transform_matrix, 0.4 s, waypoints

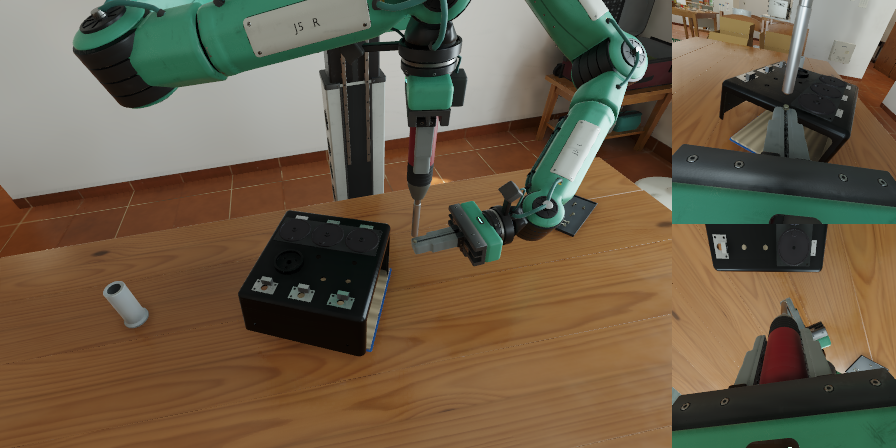R 541 -26 339, 0 0 -100, -96 26 0, 36. L 539 -13 155, 0 -100 -10, -100 0 0, 2. Camera 964 -194 624, -74 7 -67, 16 98 -8
right matrix: -0.264 -0.965 -0.001 0.541 -0.965 0.264 0.003 -0.026 -0.003 0.002 -1.000 0.339; gripper: 0.036
left matrix: -0.004 -1.000 -0.002 0.539 -0.096 0.002 -0.995 -0.013 0.995 -0.004 -0.096 0.155; gripper: 0.002

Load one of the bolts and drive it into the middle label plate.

right matrix: -0.265 -0.964 0.001 0.541 -0.964 0.265 0.007 -0.021 -0.007 0.001 -1.000 0.341; gripper: 0.000
left matrix: 0.002 -1.000 -0.004 0.541 -0.084 0.004 -0.996 -0.016 0.996 0.002 -0.084 0.155; gripper: 0.000
